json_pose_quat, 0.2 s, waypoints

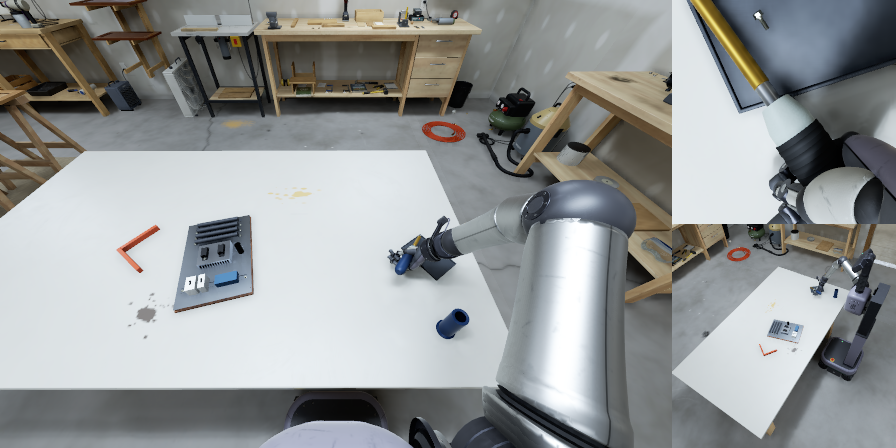R 527 -177 806, 50 81 -31, -29 -19 -94, 0, tips 14 55 98, 17 60 105, 4 32 102, -10 44 100. Base. Head 0 50. Camera 128 -2 1407, 65 0 -76, 0 -100 0
{"arm": {"position": [0.527, -0.177, 0.806], "rotation": [0.575, -0.761, 0.276, -0.117], "gripper": 0.000, "thumb": [0.014, 0.055, 0.098], "index": [0.017, 0.060, 0.105], "middle": [0.004, 0.032, 0.102], "ring": [-0.010, 0.044, 0.100]}, "base": [0.000, 0.000, 0.000], "head": [-0.001, 0.866]}

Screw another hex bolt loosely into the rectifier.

{"arm": {"position": [0.528, -0.176, 0.811], "rotation": [0.615, -0.725, 0.277, -0.139], "thumb": [0.016, 0.067, 0.091], "index": [0.017, 0.054, 0.103], "middle": [0.005, 0.027, 0.099], "ring": [-0.010, 0.044, 0.101]}}
